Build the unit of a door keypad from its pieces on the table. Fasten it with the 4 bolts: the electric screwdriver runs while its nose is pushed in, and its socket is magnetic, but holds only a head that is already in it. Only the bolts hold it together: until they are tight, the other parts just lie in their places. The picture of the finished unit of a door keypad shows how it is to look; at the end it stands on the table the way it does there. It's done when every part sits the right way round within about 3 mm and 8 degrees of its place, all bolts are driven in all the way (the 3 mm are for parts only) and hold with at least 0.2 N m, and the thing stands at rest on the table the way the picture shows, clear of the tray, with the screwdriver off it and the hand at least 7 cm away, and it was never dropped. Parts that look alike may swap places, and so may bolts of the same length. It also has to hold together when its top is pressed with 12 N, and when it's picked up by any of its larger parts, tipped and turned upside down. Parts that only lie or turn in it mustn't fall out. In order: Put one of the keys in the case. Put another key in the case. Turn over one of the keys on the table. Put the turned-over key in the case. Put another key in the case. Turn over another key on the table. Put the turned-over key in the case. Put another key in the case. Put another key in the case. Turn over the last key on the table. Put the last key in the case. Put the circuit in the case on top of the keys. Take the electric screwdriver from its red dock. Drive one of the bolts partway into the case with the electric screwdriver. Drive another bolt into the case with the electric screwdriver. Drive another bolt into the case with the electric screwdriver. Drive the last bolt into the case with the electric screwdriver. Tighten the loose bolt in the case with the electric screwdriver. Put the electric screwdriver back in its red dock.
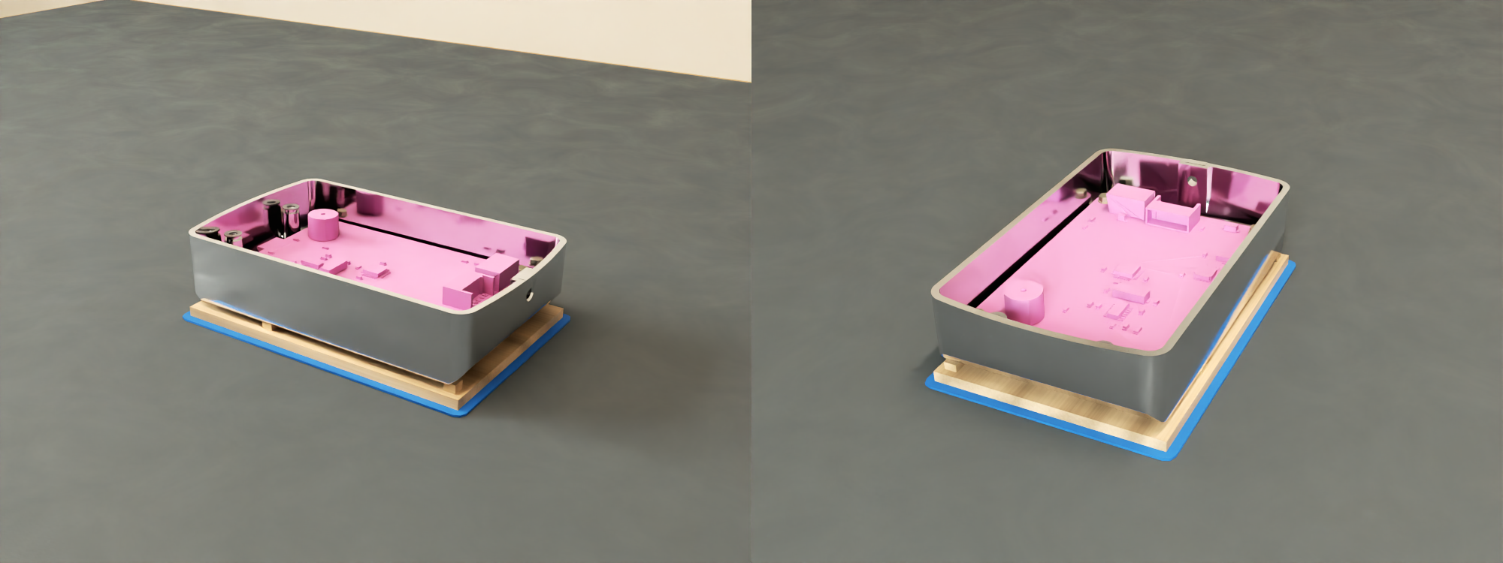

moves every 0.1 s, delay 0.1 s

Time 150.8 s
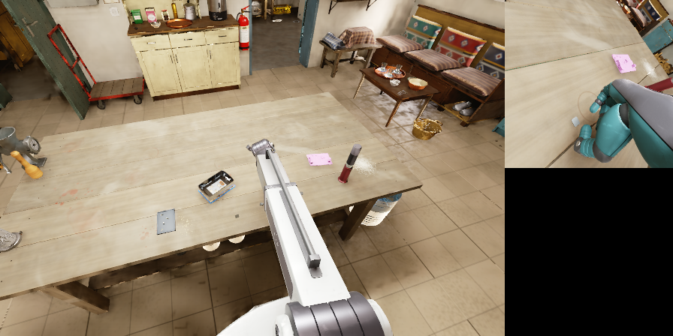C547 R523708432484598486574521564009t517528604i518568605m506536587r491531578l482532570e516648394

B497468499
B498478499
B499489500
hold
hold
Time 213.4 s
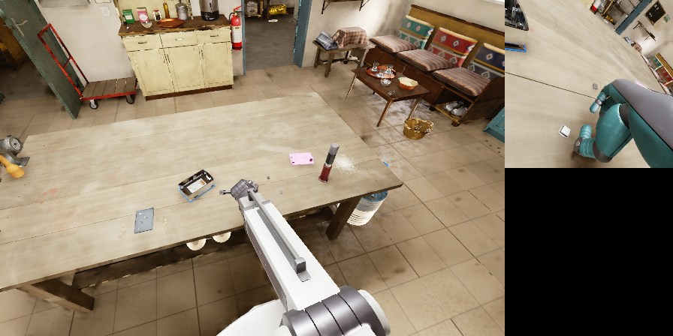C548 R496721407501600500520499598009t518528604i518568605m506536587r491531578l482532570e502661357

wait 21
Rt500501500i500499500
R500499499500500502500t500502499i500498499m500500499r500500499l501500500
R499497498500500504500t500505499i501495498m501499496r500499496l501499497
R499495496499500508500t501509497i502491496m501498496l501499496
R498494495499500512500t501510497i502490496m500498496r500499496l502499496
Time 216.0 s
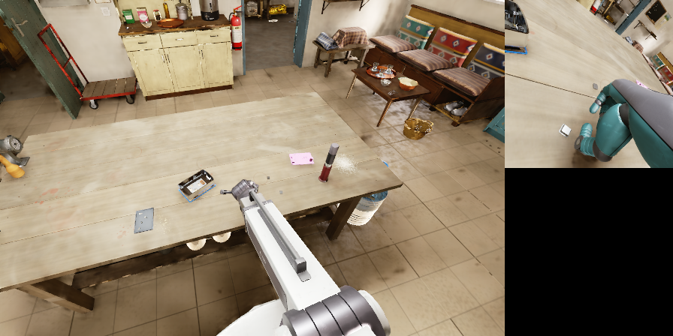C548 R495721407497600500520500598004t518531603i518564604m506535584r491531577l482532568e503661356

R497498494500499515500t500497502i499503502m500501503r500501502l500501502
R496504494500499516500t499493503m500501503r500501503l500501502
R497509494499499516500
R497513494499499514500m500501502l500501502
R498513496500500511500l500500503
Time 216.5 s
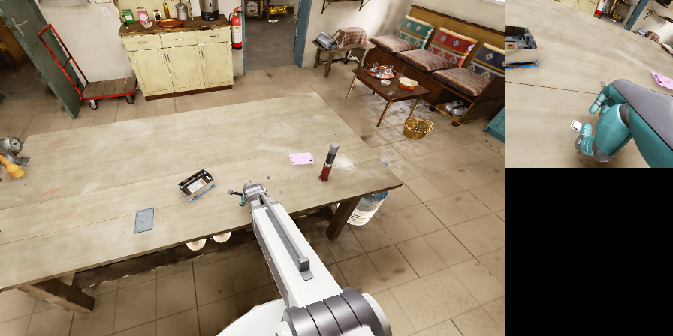C548 R492722403471596499517506598005t517530604i518565605m507535585r491531578l482532568e511662353

R498510498500500507500i500501500l500500502
R499506499500500504500
hold
hold
hold
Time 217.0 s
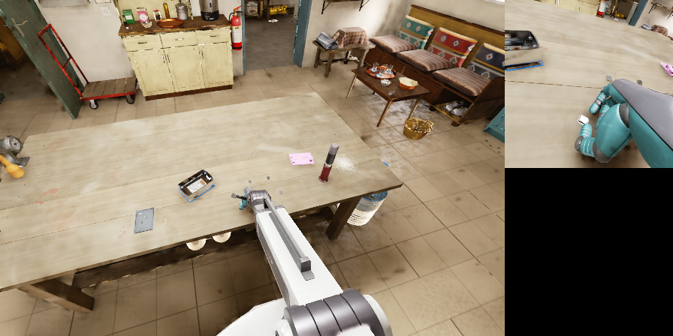C548 R491725402462592499516508598006t517530604i518566605m507536587r491532579l482532570e515667352

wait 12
R499502501
R497505502500501500500
R495507503500502500500
R495508503
R497507502
R498505501
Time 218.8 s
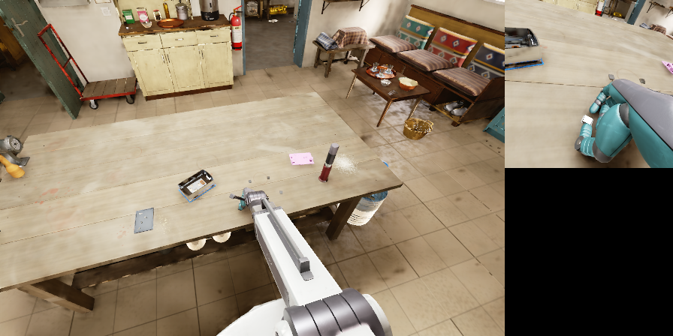C548 R489728402462593500518507598006t517529604i518566605m507536587r491532579l482532570e513669353

R499504500499500500500
R499503500i499501502
Ri499502503
hold
Ri499502503
Ri499503504
R499503500
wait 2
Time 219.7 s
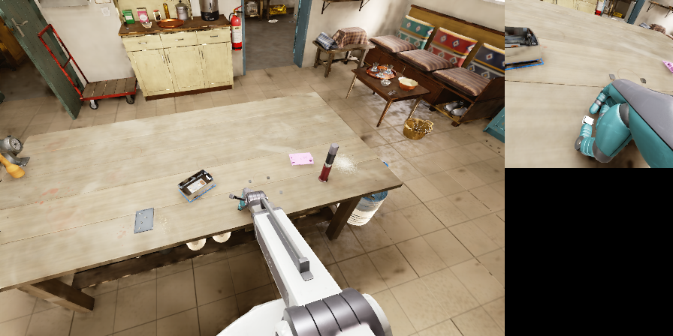C548 R489728403462593500518507598006t517529604i518565604m507536587r491532579l482532570e513669353

Ri499504503
Rt500502500i500499501
R499503500t500505500i500496500
hold
Rt500504500i500496500
Ri501496500
Rt500502500i501496500
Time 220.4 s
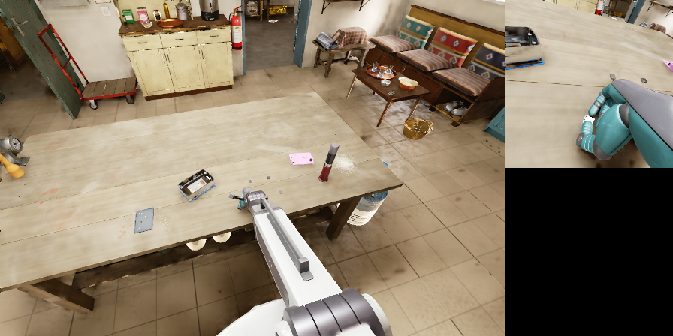C548 R489728403462593500518508598000t518535604i519560604m507536587r491532579l482532570e513669353

Rt500497500i501496499
Rt500499500i500499499
R500502501t500502499i500498498m500499498r500499497l500500499
R500502501t500504499i500497498m500498496r500499496l501499496
Rm500498496r500499496
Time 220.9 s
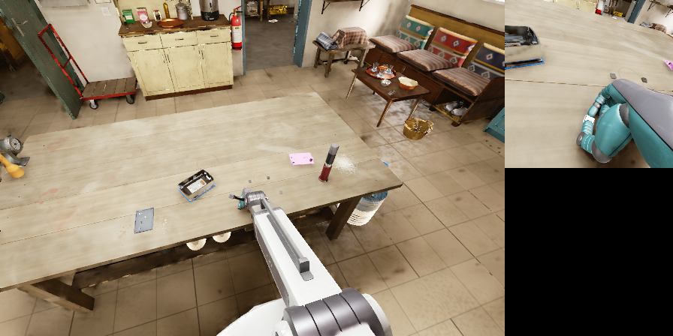C548 R489728403462592499518508598000t518535603i519558603m507535585r491531577l482532568e513669353

R500503501m500498496r500499496l502499496
Rm500498496r500499496l501500496
Rm500498496r500499496l501500496
Rm500499496r500499496l501500497
R500502501m500499496r500499496l501500497
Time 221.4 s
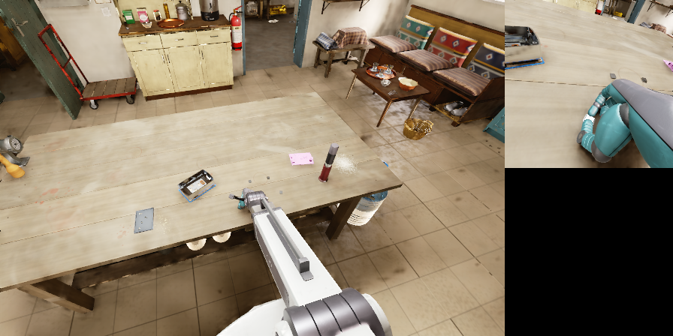C548 R489728403462593500518508598000t519536603i519558603m507532579r491529571l483531562e513669353

Rm500499496r500499496
R500503501m500500497r500499496l500500498
Rm500500497r500500496
hold
Rm500501498
Rr500501497
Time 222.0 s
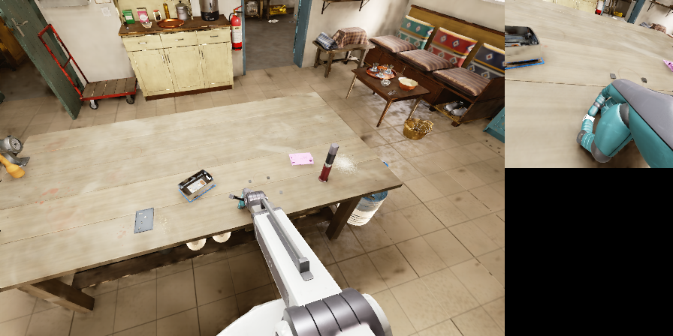C548 R489728403462592500518508598000t519536603i519558603m507533573r492529567l483531558e513669353

Rt498501499
hold
hold
hold
Rt498502499
R500502501
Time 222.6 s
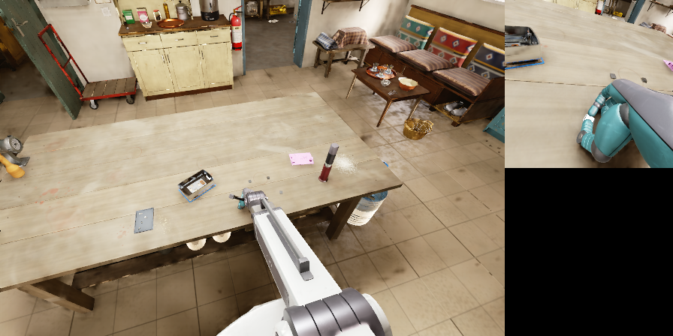C548 R489728403462592500518508598000t519536603i519558603m507533572r492529566l483531558e513669353

R500501501
Ri501495498
R500500501
R500499500
R500499500500500498500i501495497
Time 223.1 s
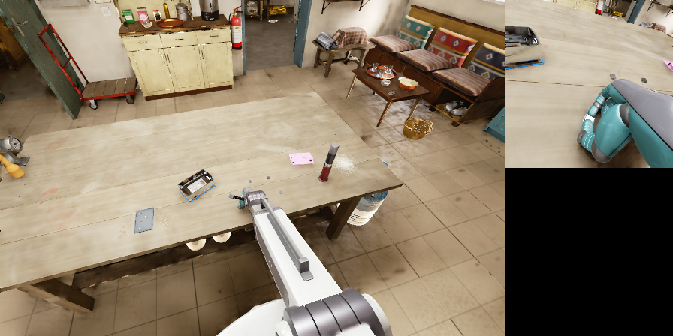C548 R489728403462593499518508598000t518536604i519558604m507533572r492529566l483531558e513669353

R501499500499500496500
R500498501498500493500
R500498501498500491500
R500498501497500489500
R500498501497500488500
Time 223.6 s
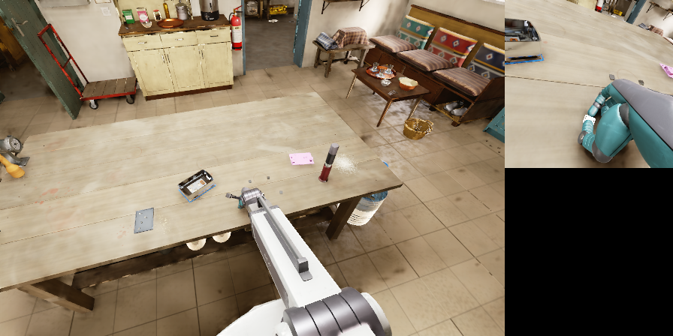C548 R489727402473596497519508598000t517536604i519558604m507533572r492529566l483531558e508666354

R500498501497500487500
R500498501497500487500
R500497502498500488500
R500498502498500488500t501503498i501495498
R500499501497500488500t501503499i500497499
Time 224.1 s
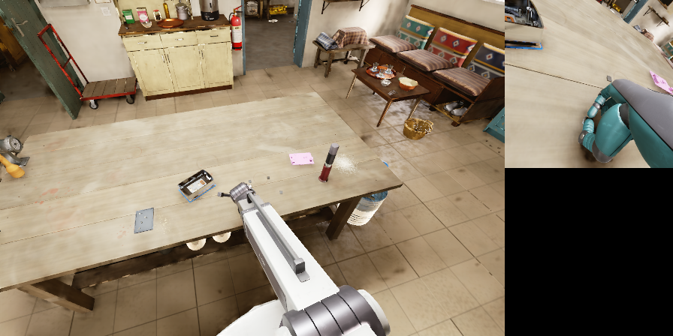C548 R490726402493599493521508597000t517537603i520554602m507533572r492529566l483531558e501664356

R500499501497500488500t501503499
R501500501501500504500t500503499i500498499
Ri500497499
Rt500503500
hold
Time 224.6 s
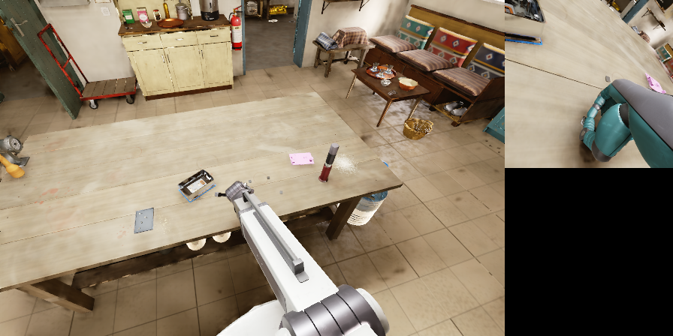C547 R488721398498600492522508597000t518540602i520552601m507533572r492529566l483531558e496659353

Ri501497499
Rt501503499
hold
R502498502t500502499i500498499m500500501r500500499l500500502
R504495504501500500500t500496501i499505501m500501506r500500503l501499504
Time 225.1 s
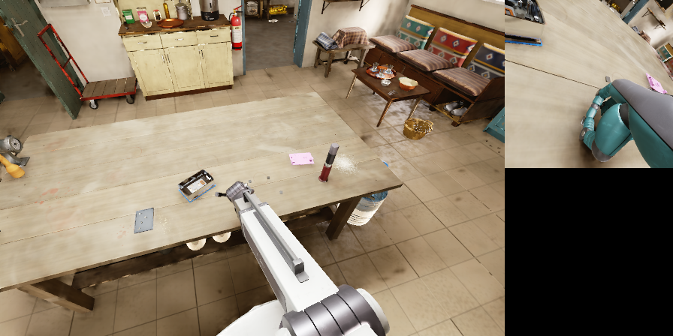C548 R490725403498600492522508597000t518541603i521552602m507533572r492529566l483531558e499663357

R509492508503500499500t500499501i499504501m499502509r499501506l500500507
R516491513504500498500t500495502i499508502m499503509r499501506l499502511
R519493516505500498500t500493501i498509502m500503508
R517496514504500499500t500490499i498511502m500501503r500501503
R512498509503500499500t500492500m500501502r500501503
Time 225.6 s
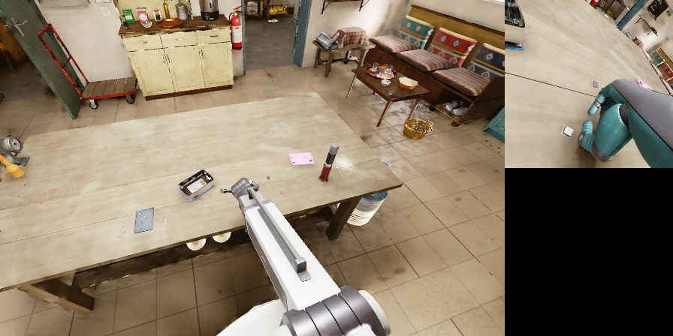C548 R497722408500600498522502598000t518534605i519562605m506536584r491530574l481532568e502661359

R506500505t500495500m500500502r500501503
Rt500498500l501500502
hold
R500500500r500500501
hold
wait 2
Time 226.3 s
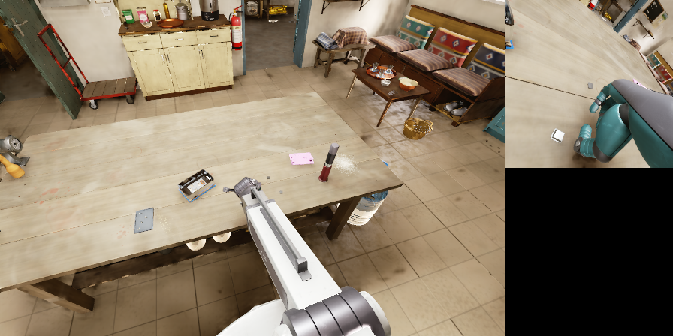C548 R499722410501600500522500598009t518528604i518568605m506536587r492532578l481532571e505662360

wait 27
Rt500501500i500499500
R500498500500500502500
R498496499500499504500
R497494496500498507500i500498499
R496494494500496511500t500504499i500496498m500499498r500499498l501500498
R495497491499495514500t500501500i499500500m500500499r500500499l501500499
R493502490499495516500i500501500m500500501l501501500
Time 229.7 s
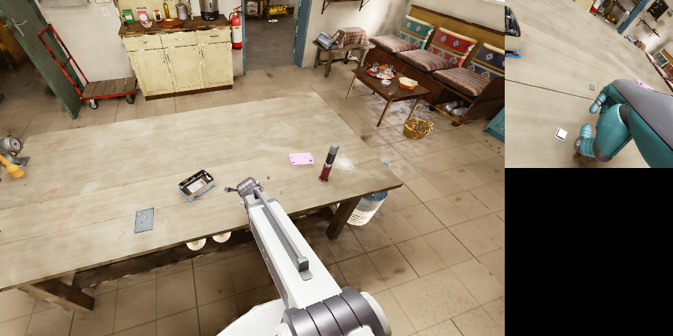C548 R497720408491600500519502598006t518529604i518565605m507536586r492531578l482532571e508660357

R493508490499496516500r500500501
R494513491499496515500
R495514493499496512500
R497511496499497508500
R499507498499499505500
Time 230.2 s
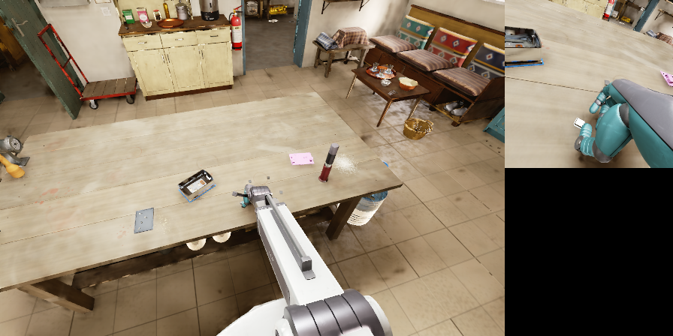C548 R493724403466594497509507599006t518530604i518566605m507536587r492531579l482532570e516665354

hold
hold
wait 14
R499501501
R496504502500502500500
R494507502500503500500
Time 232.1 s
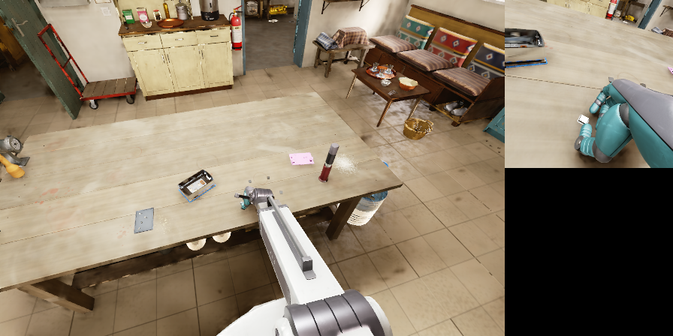C548 R492725402462592496508508599006t518530604i518566605m507536587r492531579l482533570e518667354

R495508502
R497508502500501500500
R498506502
R499504501
Ri499502502
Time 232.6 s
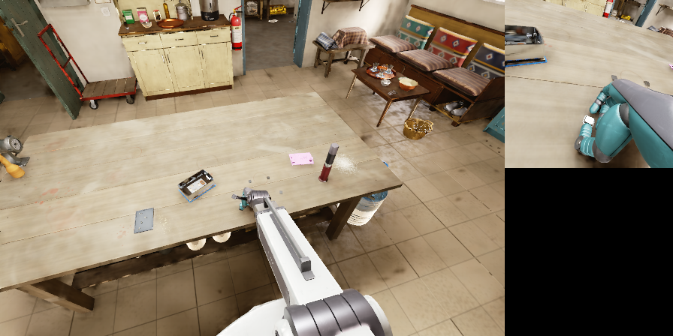C548 R490728403462592497511507599005t518530604i518564603m507536587r492531579l482533570e515669355

Ri499502503
Ri499503504
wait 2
Ri499504504
hold
Ri499505504
hold
Rt500502500i500501502
Rt500505500i500496501
R499503500i500496500
Rt500504500i500496500
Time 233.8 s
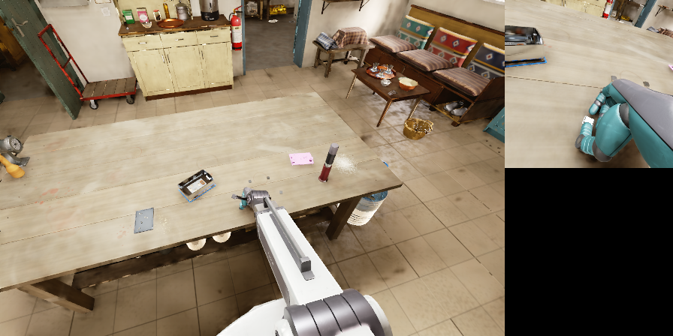C548 R490728403462593497511507599000t518533604i519560604m507536587r492531579l482533570e515669355

Ri501496500
Rt500497500i501496499
Ri501496499
Rt500501500i500499499r500500499
R500502500t500504500i500498499m500499497r500499496l501499498
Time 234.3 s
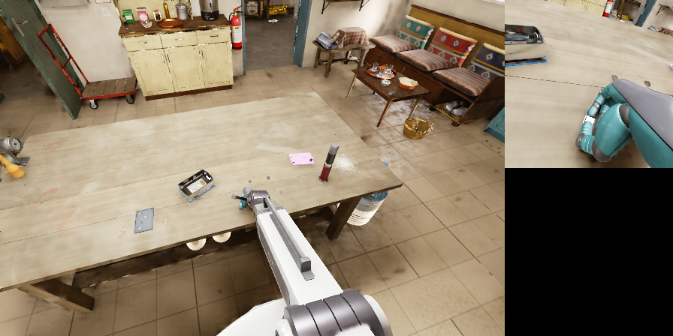C548 R490729403462592497511508599000t518533603i520556603m507536587r492531579l482533570e515669355

Rt500505499i500497498m500498496l501499496
R500503501t500503499m500498496r500499496
Rm500498496r500499496l502499496
Rm500498496r500499496l502500496
R500503501m500499496r500499496l501500496
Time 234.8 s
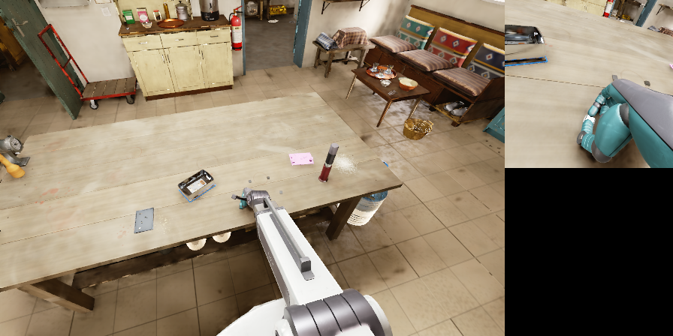C548 R490729403462592497511508599000t518536603i519558603m507533581r492530573l483531564e515669355

Rm500499496r500499496l501500496
R500502501m500499496r500499496l500500497
Rt499501499m500499496r500499496l500500497
Rm500500497r500500496
R500503501m500500497
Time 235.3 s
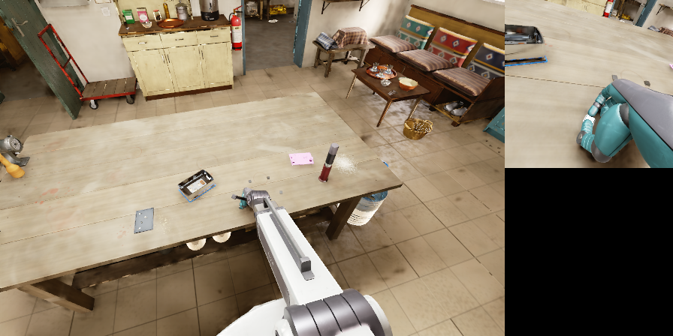C548 R490728403462593497511508599000t519536603i519558603m507532575r492528568l483531559e515669355

Rr500500497
Rm500500498r500500497
hold
hold
Rr499501498
Rt498502499
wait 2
R499502501
R499501501r500500499
R500501501
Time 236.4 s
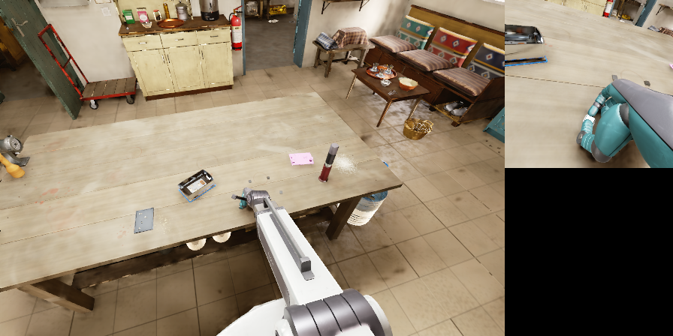C548 R490728403462593497511508599000t519536603i519558603m507532572r492529565l483531558e515669355

R500500501
R500499501499500499500
R501499501499500498500
R501498501499500496500
R500498500499500493500
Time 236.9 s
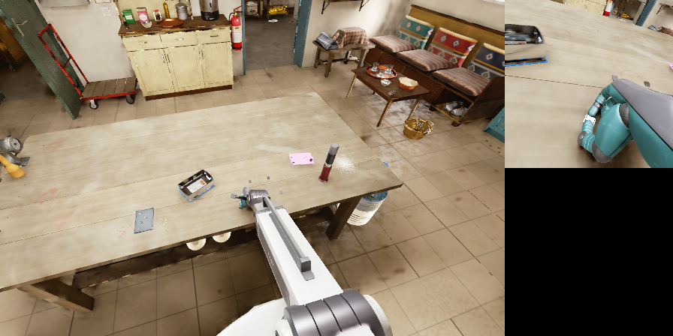C548 R490728403464593496511508599000t517536604i519558604m507532572r492529565l483531558e514668355

R500498501498500490500
R500498501498500488500
R499498501498500487500
R499498501498500488500i501495497
R500498502498500488500
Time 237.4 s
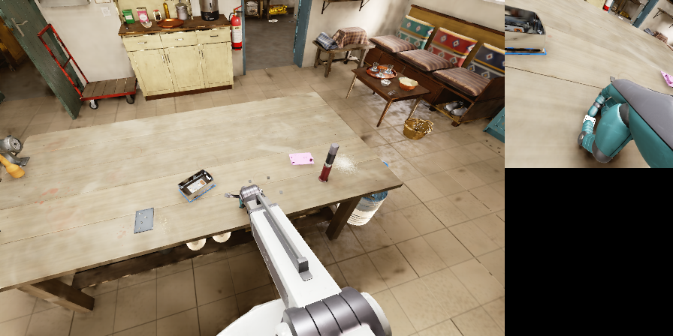C548 R490727403481598494513509599000t517536604i519558604m507532572r492529565l483531558e508665356

R500499501499500488500
R500499501499500487500i501495498
R500498501498500487500
R500498501498500488500
R500499501498500488500
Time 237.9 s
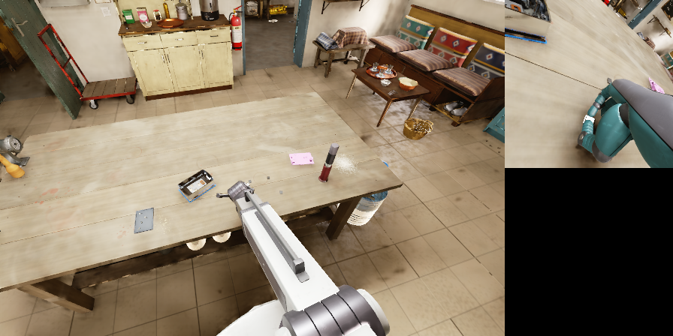C548 R491726403505599491516509598000t517536604i519558604m507532572r492529565l483531558e497663358

R500499501498500488500
R500499500498500487500
R500500500498500487500
R500500500498500488500
R500500500498500488500
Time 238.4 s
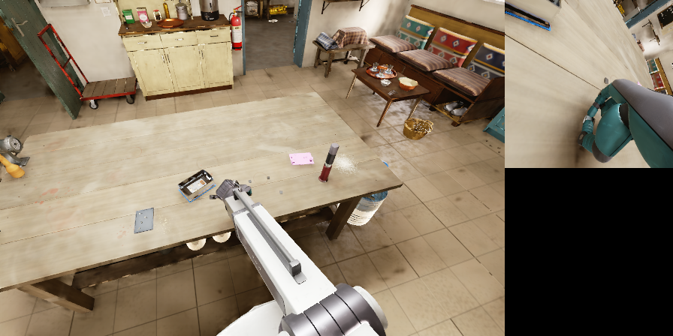C548 R492725403527596488518508598000t517536603i519556603m507532572r492529565l483531558e488664360

R500499501498500488500t501504499i501497498
R499500501498500488500
R501501500500500504500t501504499i500498499
Ri500498500
R502499500501500505500
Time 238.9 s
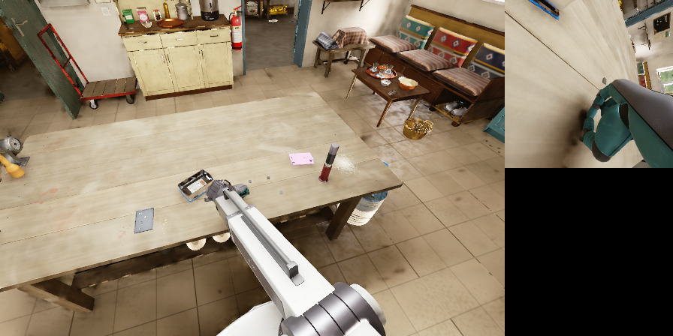C547 R490720398535593486518508598000t518540602i520552601m507532572r492529565l483531558e483660356

Rt500503500i500497499
Rt500503499
Rt500504499
R501500501
R502496502500501501500t501499500i500502500m500501503r500500502l501500503
R503492502501502502500t500493501i498510502m500502506r500501507l500501505
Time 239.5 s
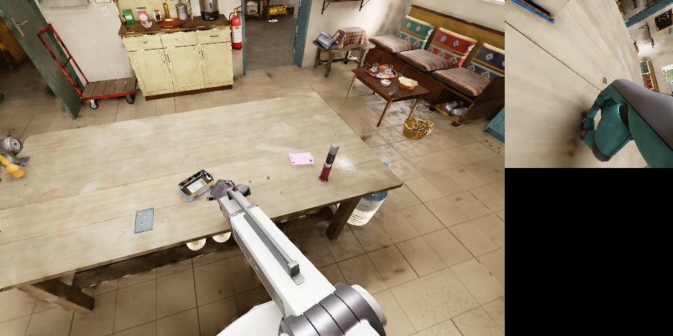C547 R490719398533593487519507598000t517541603i520552602m507532573r492529566l483531558e483660356

R507491503503505506500t499488501i498515503m499503512r500500508l500501511
R510493505505508509500t500489501r499502509
R513496507506510512500m500502507r499502506l500501506
R515498508507511513500r499501503
R516499508508511513500m500501502l500501502
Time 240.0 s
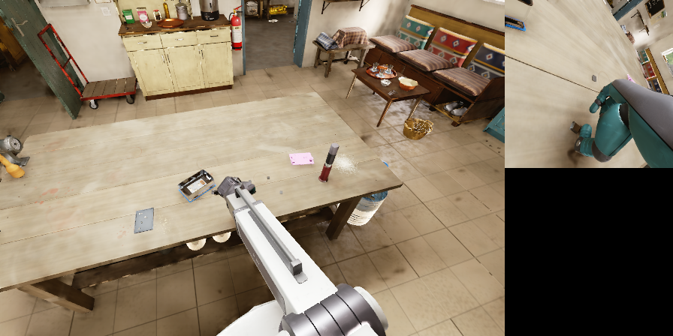C547 R494717400518598491530504595008t517528604i518567605m506536585r491531577l482532569e489657356

R515500507508510512500
R511501505506508509500
R507501503504506506500l500500501
R504501502
hold
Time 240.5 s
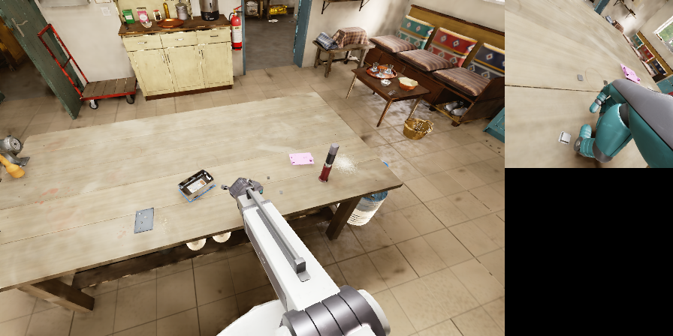C548 R501721408501600500544500590009t518528604i518567605m506536586r491531578l482532570e501662359

hold
hold
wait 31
R500498500501499502500t500501500
R499495498501498505500i500499500
R498494495501496508500t500502499i500498499
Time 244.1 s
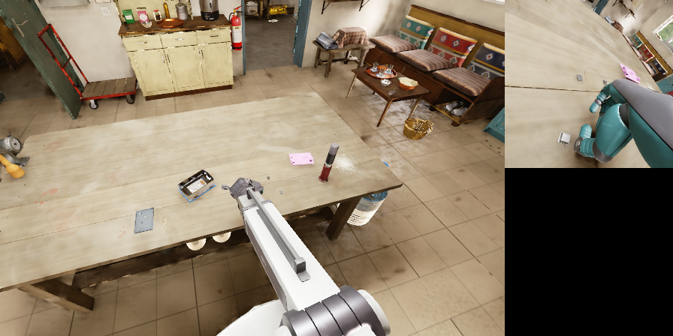C548 R501721407499600501542500591008t518528604i518567605m506536586r491531578l482532570e503661358

R497494494502494512500t500506498i500494498m500499497r500499497l501500498
R496498492502492514500t501509496i502491496m500498496r501499496l502499496
R496503492502491515500t500499501i500501501m500500501r500501500l500500501
R495509492502492516500m500501503
R495512493501493515500r500501502
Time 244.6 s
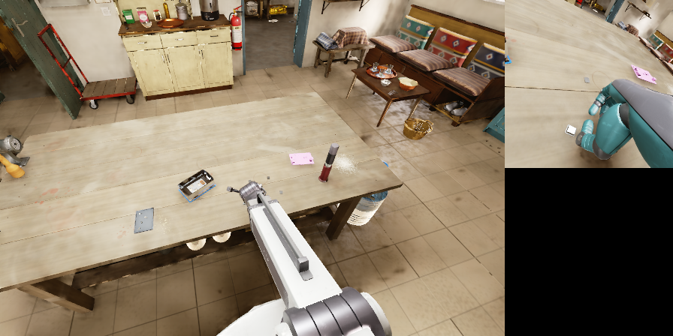C548 R498720404480598502531505595000t518535602i519561603m506535584r492531576l482532568e511660353

R497512495501494511500
R499510497500496508500
R499506499
hold
R500501501
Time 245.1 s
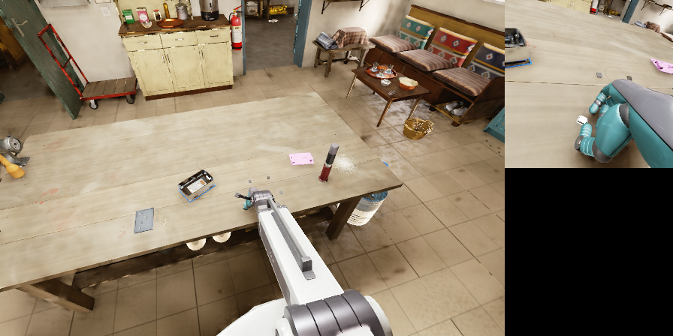C548 R496725401462593501522508597006t518530604i518566605m506536587r492532578l482532570e518666351

hold
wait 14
R500501501500498500500
R498504502500493500500
R495507504500490500500
R495508504500493500500
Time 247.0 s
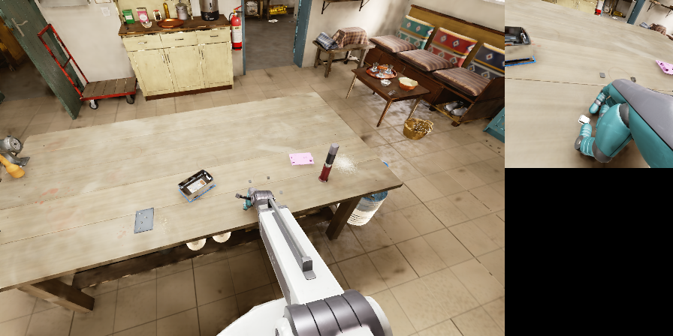C548 R495726401463593498515508598006t518530604i518566605m506536587r492532578l482532570e518666352

R496508503
R498506501
R499504501
hold
Ri499502502
R499502500
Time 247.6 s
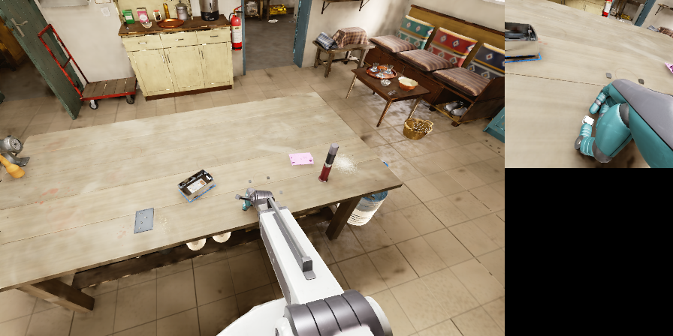C548 R494728402463593497511508599005t518530604i518565604m506536587r492532578l482532570e518669354

Ri499503503
Ri499503503
Ri499503503
Ri499504503
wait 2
Rt500503500i500500502
Rt500505500i501496501
Ri501496500
Rt500503500i500496500
Rt500497500i500496500
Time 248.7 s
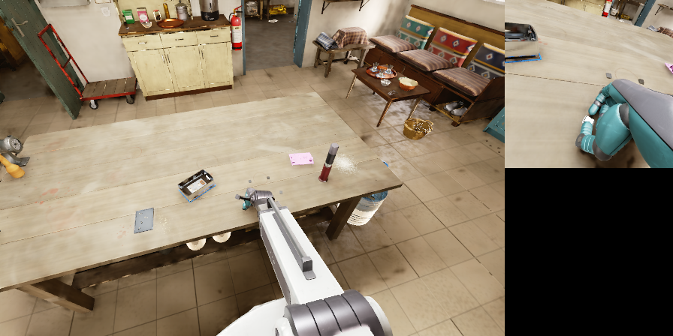C548 R494728402463593497511508599000t518534604i519561604m506536587r492532578l482532570e518669354

Ri500496500
Ri501496499
Ri501496499
Rt499500500i500499499
R500502500t500503499i500498498m500499497r500499497l501500498
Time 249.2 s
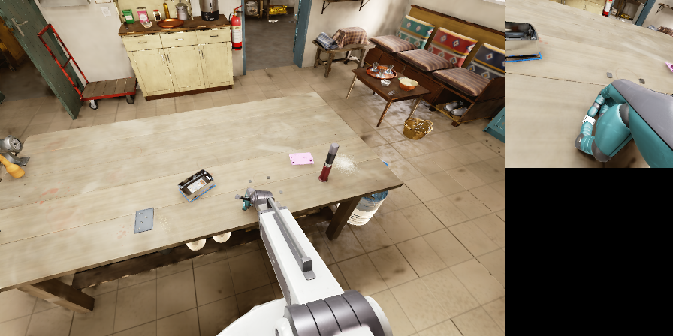C548 R494729402463593497511508599000t518532603i520556603m506536587r492532578l482532570e518669354

Rt500504499i500497498m500498496r500499496l502499496
R501502501m500498496r500499496
Rm500498496r500499496l501499496
R500503501m500498496r500499496l501499496
Rm500499496r500499496l501499496
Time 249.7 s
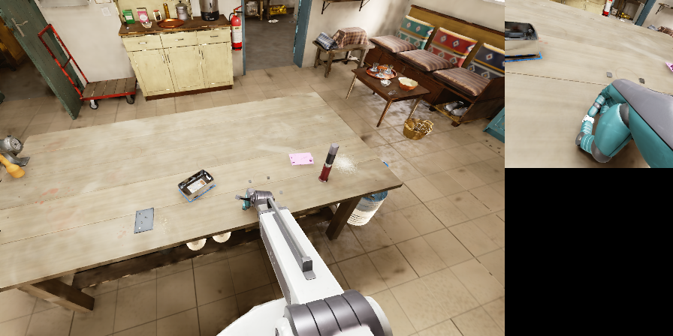C548 R494729402463593497511508599000t519534603i519557603m507534582r492531574l483531566e518669354

Rm500499496r500499496l501500497
Rm500499496r500499496l501500498
Rm500499496r500499496l501500498
R500502502m500500496r500499496l500501498
Rr500500496
